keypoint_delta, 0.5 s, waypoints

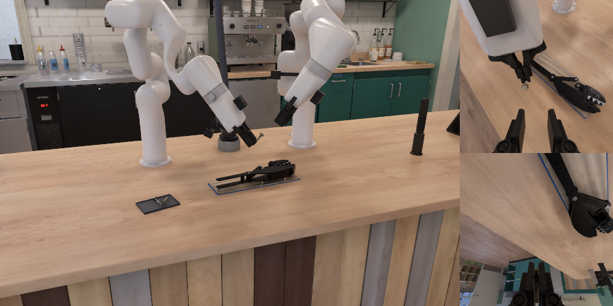R 53 314 1056, 59 80 -12, 21 0 98, 5. L 159 248 1050, -52 84 12, 38 10 92, 30. Camera 1268, 0 32 95, 100 1 0

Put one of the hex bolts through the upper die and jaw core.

R500500500501500505499500495 L486506485475483505491494499
